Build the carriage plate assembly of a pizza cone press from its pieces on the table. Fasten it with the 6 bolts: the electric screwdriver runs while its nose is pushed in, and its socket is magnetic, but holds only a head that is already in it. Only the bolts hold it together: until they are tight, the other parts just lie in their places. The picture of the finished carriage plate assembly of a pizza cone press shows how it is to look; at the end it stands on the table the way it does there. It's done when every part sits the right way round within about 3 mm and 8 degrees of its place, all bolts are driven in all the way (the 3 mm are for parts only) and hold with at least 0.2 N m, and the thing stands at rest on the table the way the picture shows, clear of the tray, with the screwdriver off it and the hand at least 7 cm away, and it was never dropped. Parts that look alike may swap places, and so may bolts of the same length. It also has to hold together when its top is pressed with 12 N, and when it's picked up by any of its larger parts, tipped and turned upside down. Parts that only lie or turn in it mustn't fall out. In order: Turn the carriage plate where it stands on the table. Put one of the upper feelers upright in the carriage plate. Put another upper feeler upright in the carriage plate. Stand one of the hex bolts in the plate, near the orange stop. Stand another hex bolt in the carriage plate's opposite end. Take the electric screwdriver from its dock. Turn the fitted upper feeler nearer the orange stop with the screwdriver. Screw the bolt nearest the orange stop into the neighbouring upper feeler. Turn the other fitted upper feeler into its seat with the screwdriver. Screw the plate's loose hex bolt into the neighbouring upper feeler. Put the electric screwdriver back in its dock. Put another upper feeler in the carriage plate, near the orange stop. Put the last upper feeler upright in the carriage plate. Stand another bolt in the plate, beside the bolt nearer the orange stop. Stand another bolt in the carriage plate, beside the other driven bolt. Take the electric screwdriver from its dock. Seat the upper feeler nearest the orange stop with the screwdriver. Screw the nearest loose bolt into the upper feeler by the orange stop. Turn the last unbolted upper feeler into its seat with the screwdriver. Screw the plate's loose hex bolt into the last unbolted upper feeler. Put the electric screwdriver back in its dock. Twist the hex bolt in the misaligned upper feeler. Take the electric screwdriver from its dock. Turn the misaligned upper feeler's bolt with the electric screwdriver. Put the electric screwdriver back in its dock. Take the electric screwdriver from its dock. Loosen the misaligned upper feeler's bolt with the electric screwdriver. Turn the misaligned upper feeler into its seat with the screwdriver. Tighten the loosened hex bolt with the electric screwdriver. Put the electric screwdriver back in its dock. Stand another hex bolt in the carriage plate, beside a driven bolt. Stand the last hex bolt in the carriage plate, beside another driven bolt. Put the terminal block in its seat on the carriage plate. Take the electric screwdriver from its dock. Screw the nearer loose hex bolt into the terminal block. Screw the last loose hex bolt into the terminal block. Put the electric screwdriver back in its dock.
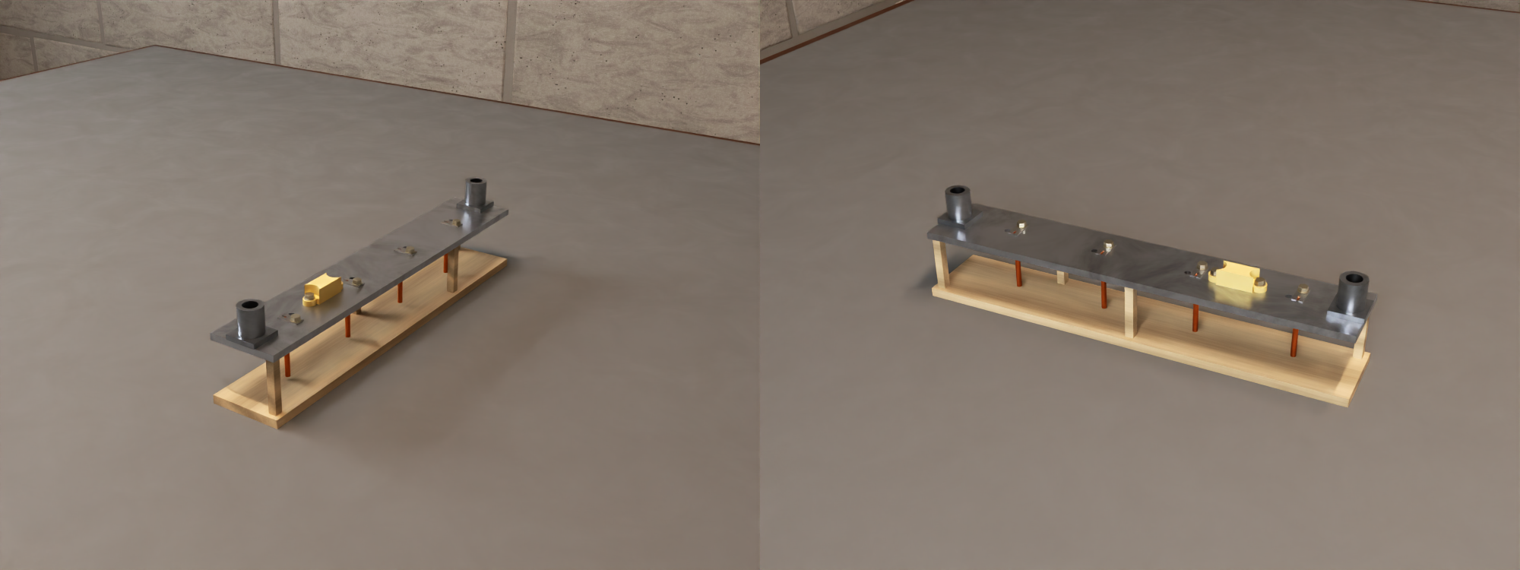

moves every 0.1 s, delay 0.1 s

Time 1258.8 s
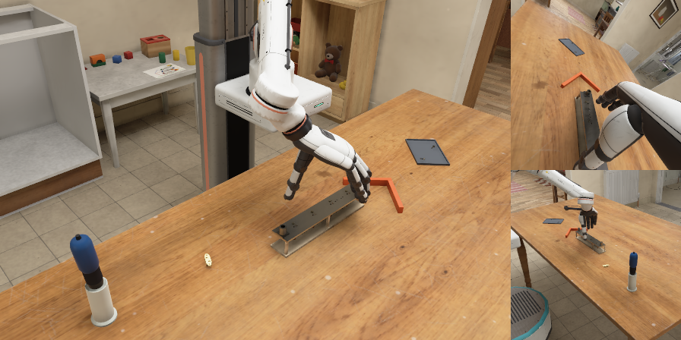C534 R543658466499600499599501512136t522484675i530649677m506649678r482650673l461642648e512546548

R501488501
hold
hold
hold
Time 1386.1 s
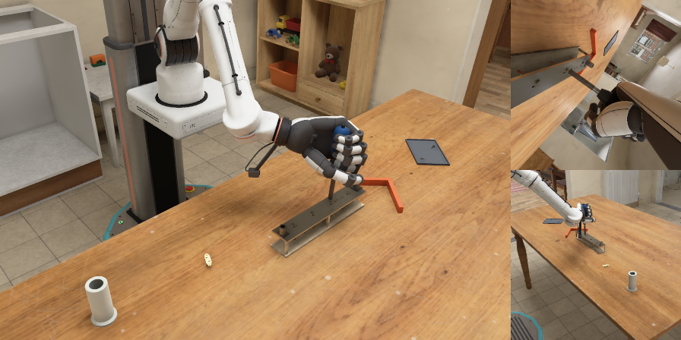C534 R561638452565517426573516567000t549592645i530560590m508556592r486551585l469549581e464545541

R492498497501514501500
R492498498500514500500i500506494
R492499499500514500500l500506492
R493498500501514500500
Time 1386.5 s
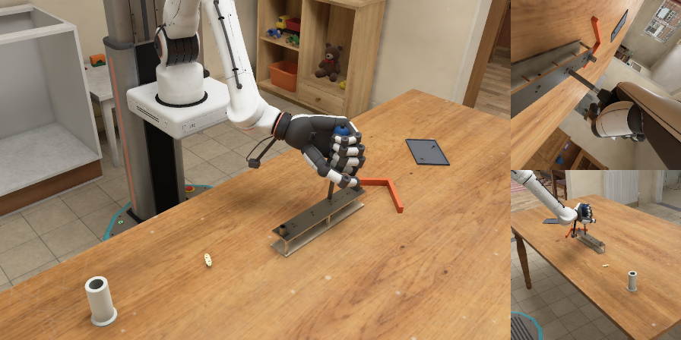C534 R556638449548517414585516550000t549592645i529560590m508556592r486551585l469549581e465541546

R493498499501514500500
R493497499500514501500
R492498499500514501500
R492498499501514500500
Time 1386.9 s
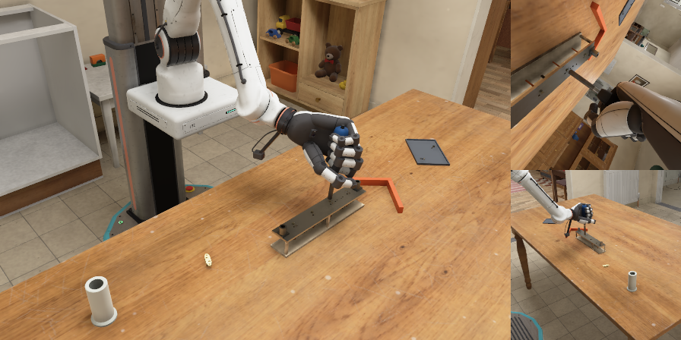C534 R553638448531517406593516533000t549592645i529560590m508556592r486551585l469549580e466538552

R492498499501514500500
R492498499501514500500
R493498501500513500500i500506493m499510493
R494498502500514500500
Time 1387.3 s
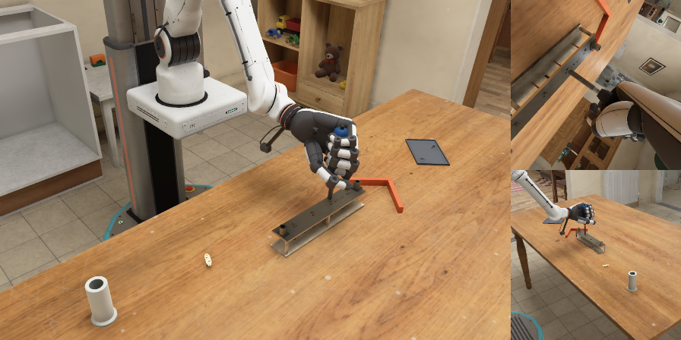C534 R548638446508518402598516511000t549592645i529560590m508556592r486551585l469549580e468537556

R493498502500514499500
R492497503500514499500l500507492
R492497503500514500500r499510494
R494497503500514500500
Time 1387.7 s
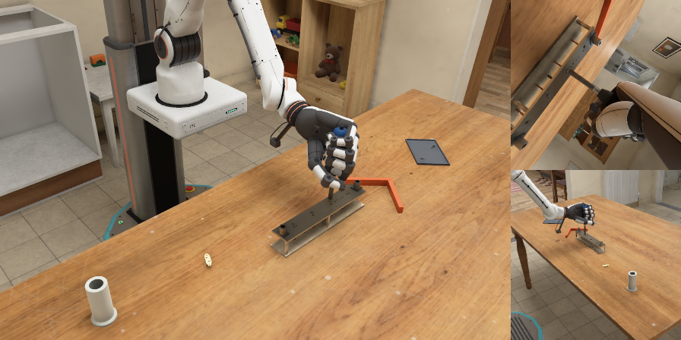C534 R544638447488518402598515491000t549592645i529560590m507555592r486551585l469549580e471537559

R494498503501514500500
R493497503501515500500
R493496503500515500500m500510494
R494497504500514500500
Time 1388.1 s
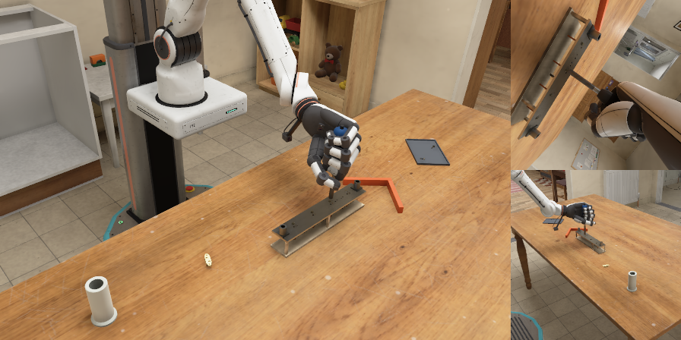C534 R540638448470518406595516473000t549592645i529560590m507555592r486551585l469549580e475537561

R494497504500514500500
R493497504500514499500
R494498505500514499500
R494498506500515500500
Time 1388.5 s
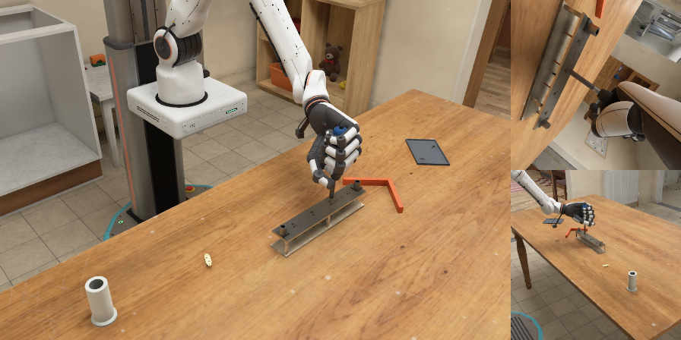C534 R535638450450518415586516452000t549592645i529560590m508556592r486551585l469549580e480539562

R494497506500515500500
R494498506500514500500
R494497506499514500500
R494498506499515500500
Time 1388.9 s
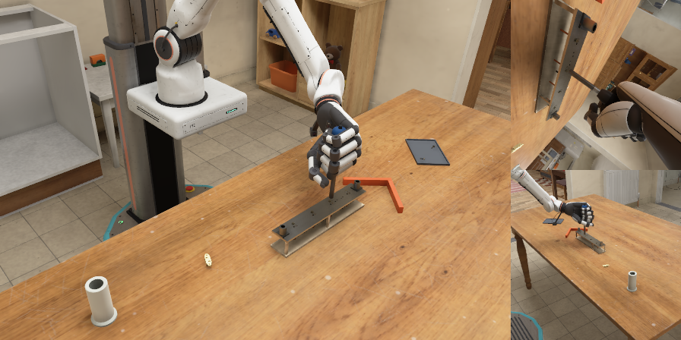C534 R532638452435518426576516437000t549592645i529560590m508556592r486551585l469549580e486542562

R495498507500514500500
R495498507500514500500l499507493
R495497507500514499500
R496498507500514499500
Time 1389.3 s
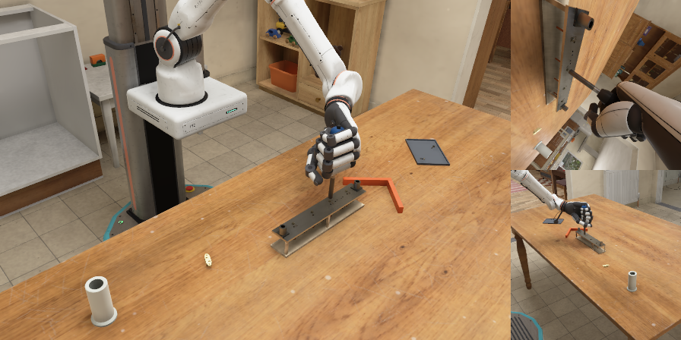C534 R528638456419518444559516421000t549592645i529560590m508556592r486551585l469549580e491547561

R497498507500515500500
R498498507499515500500
R498498507499514500500
R498498507500514500500
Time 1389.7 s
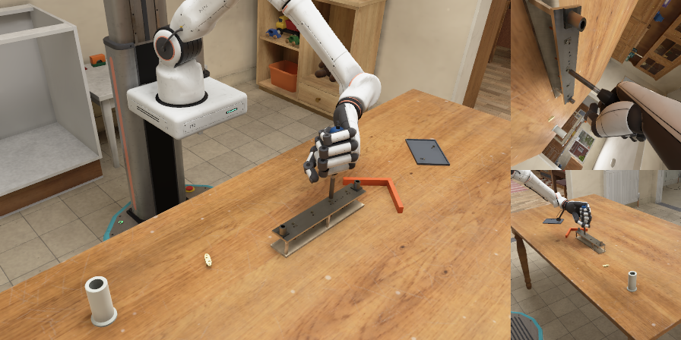C534 R526638460410518460543516411000t549592645i529560590m508556592r486551585l469549581e497552559

R498498507500515500500
R498498508500514500500l500506492
R499498507500514500500i501505494
R499497506499513500500
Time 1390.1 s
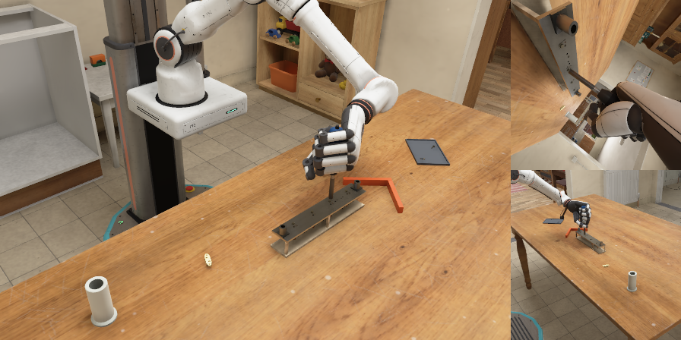C534 R525638465403518481522516404000t549592645i529560590m508556592r486551585l469549580e502559556

R499498503499509500500r498509493
R499498501500505500500
R499498500500503499500
hold
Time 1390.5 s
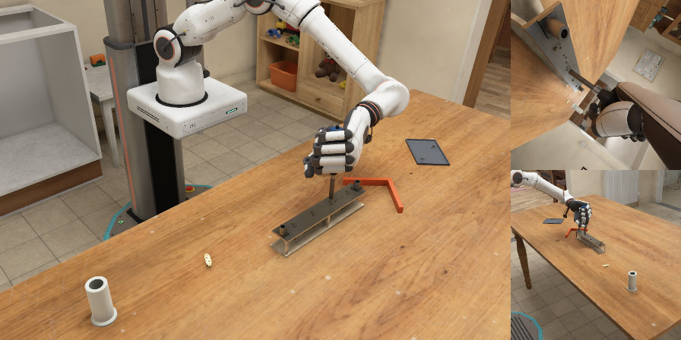C534 R525638467402518493510516402000t549592645i530559590m508556592r486551585l469549580e505565554

hold
hold
hold
Ri500506494
hold
Rr499509494
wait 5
Ri500505494l500507493
R499499500499501500500
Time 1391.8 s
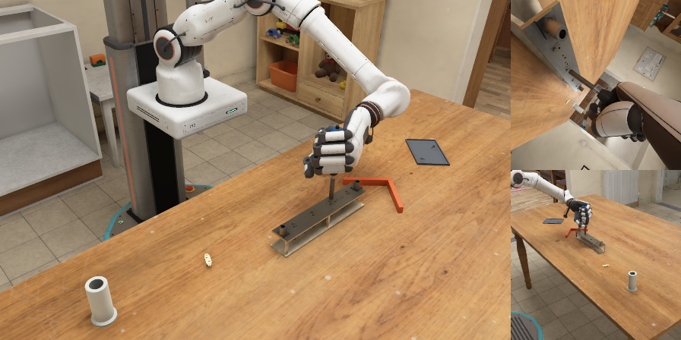C534 R525638467402518493510516402000t549592645i529560590m508556592r486551585l469549580e505566553

R500500500499501501500
hold
Rl499507493
hold
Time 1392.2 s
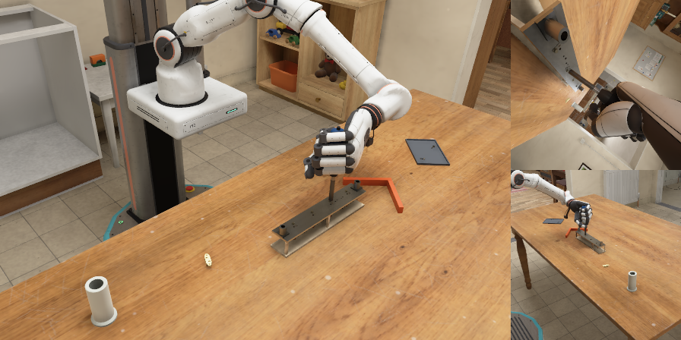C534 R525638467401516494508515402000t549592645i529560590m508556592r486551585l469549581e506567553

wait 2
R498499500
R497500500m499510493
R497500500
hold
R498499500l500507492
